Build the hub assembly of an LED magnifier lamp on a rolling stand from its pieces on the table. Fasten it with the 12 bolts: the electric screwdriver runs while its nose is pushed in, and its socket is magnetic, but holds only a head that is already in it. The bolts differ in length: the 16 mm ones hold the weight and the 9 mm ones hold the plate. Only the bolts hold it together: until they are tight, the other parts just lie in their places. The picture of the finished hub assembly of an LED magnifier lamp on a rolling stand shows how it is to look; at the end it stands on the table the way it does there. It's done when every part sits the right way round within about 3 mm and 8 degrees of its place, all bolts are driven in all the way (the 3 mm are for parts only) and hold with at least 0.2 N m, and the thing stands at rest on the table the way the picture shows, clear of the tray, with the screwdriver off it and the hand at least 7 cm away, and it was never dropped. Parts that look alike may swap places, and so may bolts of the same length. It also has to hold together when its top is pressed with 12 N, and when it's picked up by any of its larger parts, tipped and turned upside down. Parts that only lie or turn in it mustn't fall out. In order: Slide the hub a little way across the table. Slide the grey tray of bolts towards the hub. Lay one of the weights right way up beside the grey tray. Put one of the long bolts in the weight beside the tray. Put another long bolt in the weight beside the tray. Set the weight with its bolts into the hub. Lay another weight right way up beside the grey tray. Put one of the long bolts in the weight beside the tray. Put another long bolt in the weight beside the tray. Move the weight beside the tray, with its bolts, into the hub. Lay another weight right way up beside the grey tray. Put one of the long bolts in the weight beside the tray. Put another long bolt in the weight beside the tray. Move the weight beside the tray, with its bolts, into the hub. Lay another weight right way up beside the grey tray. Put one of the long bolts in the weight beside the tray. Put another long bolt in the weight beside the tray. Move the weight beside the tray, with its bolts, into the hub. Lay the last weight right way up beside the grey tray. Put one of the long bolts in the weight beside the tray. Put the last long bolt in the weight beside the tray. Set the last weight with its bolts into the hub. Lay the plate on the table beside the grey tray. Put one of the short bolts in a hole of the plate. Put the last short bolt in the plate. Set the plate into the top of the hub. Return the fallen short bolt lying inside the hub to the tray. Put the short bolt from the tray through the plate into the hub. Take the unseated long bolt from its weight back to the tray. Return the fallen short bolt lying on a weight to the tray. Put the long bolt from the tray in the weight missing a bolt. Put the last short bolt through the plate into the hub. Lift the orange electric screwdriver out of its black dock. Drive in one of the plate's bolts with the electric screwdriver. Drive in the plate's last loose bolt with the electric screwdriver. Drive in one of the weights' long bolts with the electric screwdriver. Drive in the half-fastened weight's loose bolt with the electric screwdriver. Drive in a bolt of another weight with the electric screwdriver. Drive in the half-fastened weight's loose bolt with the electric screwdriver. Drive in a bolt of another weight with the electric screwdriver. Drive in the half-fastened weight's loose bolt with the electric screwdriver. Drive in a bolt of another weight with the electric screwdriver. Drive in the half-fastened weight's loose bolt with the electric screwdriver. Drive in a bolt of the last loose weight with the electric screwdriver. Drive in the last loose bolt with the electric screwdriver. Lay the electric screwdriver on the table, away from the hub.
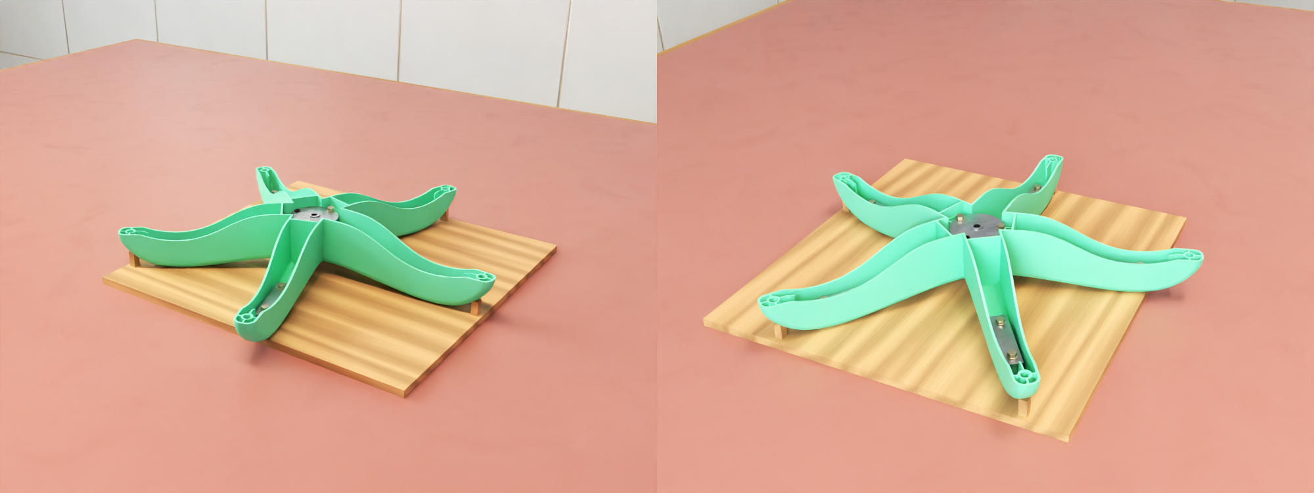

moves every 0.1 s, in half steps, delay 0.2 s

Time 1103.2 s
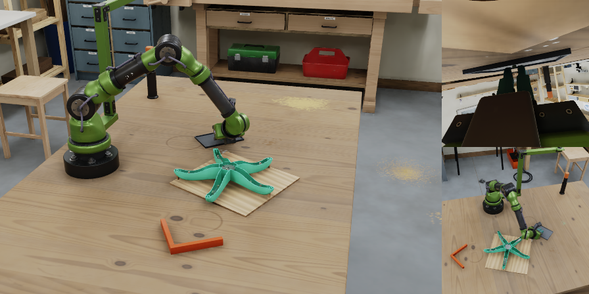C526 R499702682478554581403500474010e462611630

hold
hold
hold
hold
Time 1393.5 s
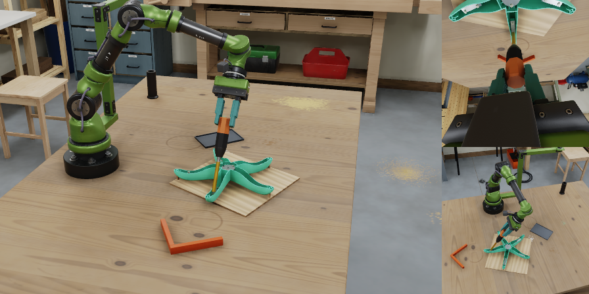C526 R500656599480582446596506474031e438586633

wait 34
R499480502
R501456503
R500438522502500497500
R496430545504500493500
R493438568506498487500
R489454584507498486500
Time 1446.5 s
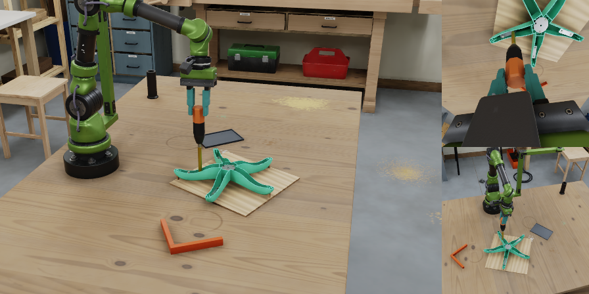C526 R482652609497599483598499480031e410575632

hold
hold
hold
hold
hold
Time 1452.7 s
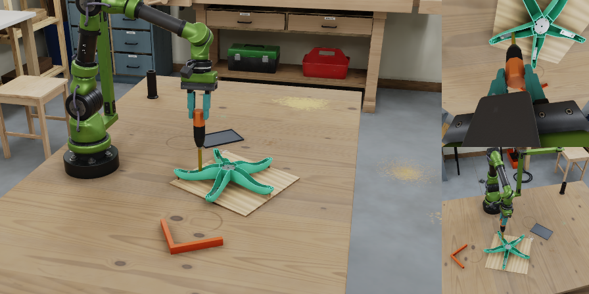C526 R483654608497599484598500480031e411576632

hold
R498514499
hold
hold
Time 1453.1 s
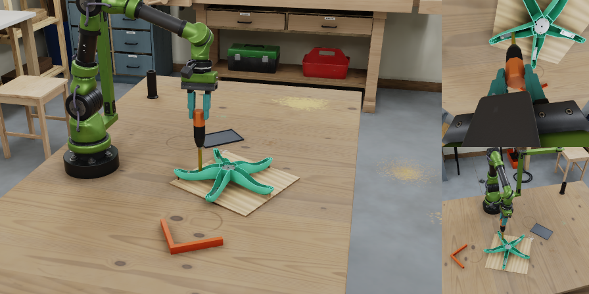C526 R483654608497599484598500480031e411576632

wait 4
R497508501
R497500501
R500496500
R500498500
R506500502499500504500
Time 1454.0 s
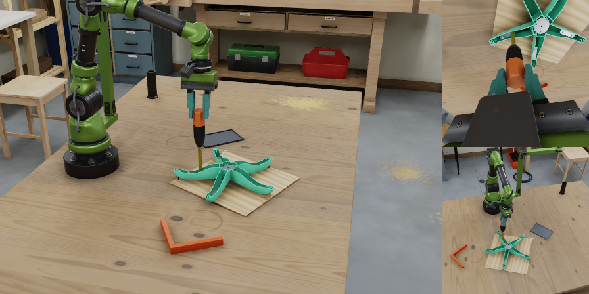C526 R483654608497599484598500480031e411575632

R517500507497500512500
R531502511492500519500
R537504513492500523500
R539506514492500523500
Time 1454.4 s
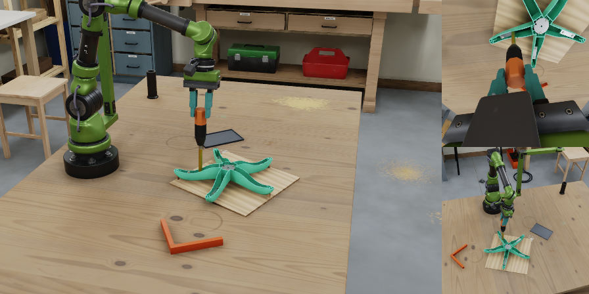C526 R485653609493598483598504480031e415576631

R540508515492500523500
R542510513491500525500
R540512512492500523500
R537514513493500522500
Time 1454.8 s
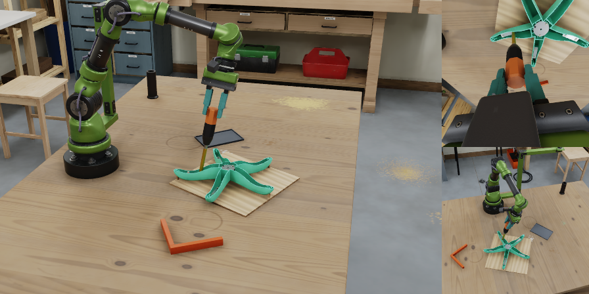C526 R493654612474593476596521479031e432583630

R533514512493500522500
R525510509494500516500
R512504503497500508500
R506496502
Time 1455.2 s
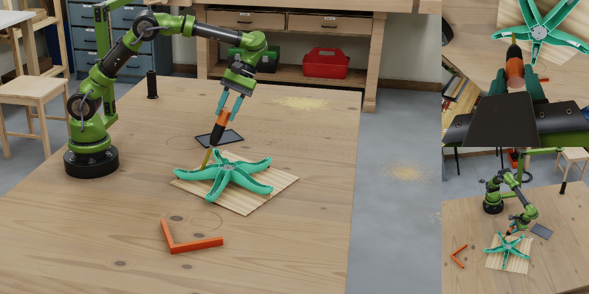C526 R502657615456584469590538477031e451597633

R506490502
hold
R502496501
hold
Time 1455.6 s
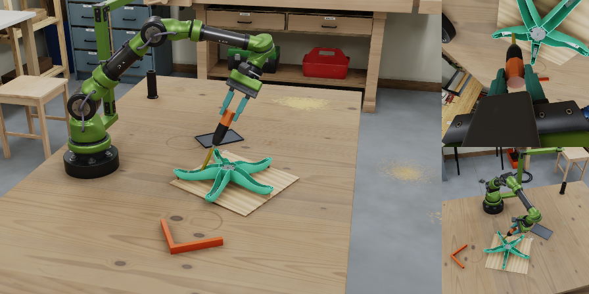C526 R503657616455583469589539477031e452598634

R500498500
Re500500507
hold
hold
hold
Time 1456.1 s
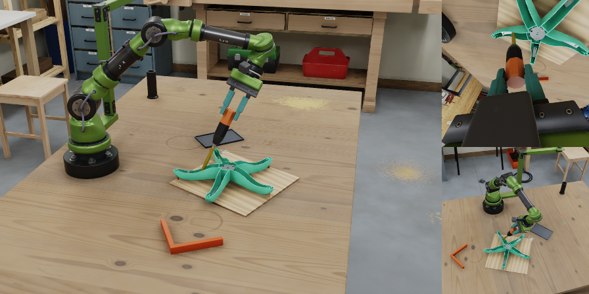C526 R503657616455584469589539477031e452598635

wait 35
R500498500
R500484500
R498466499
R486460496505502496500
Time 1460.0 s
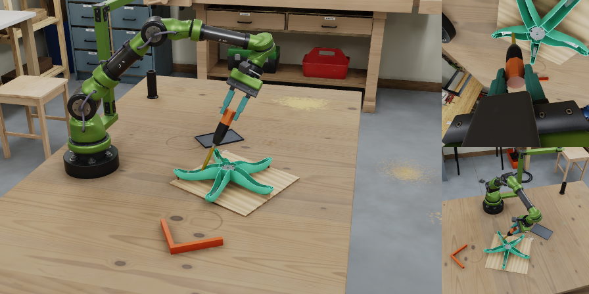C526 R503656616455584469589539477031e452598635

R467466488512504489500
R452476482516508484500
R446486481517508482500
R451492484514506486500
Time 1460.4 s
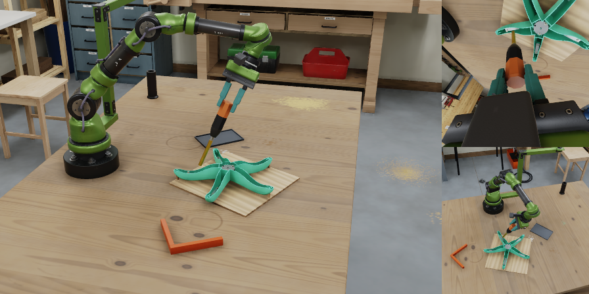C526 R500649614458587473590537477031e447593633

R463492487511506488500
R478494493506504494500
hold
R498498499500500500500
